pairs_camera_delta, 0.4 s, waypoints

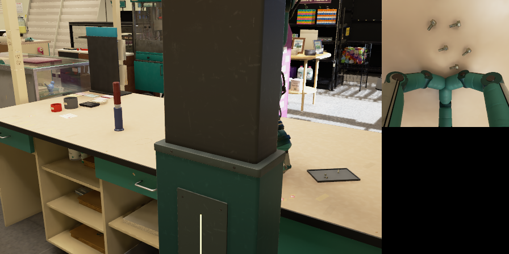R 299 163 1360, 0 96 28, -55 -24 80, 0, tips 0 -9 136, 7 4 136, -6 4 135. Base. Camera 543, -1 -96 -28

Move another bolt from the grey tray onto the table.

position x=+0 y=+1 z=+0 grip=+12 thumb thumb_x=+0 thumb_y=-7 thumb_z=+0 index index_x=+6 index_y=+4 index_z=+0 middle middle_x=-6 middle_y=+4 middle_z=+0 | base forward=+0 left=+0 turn_left=+0.0
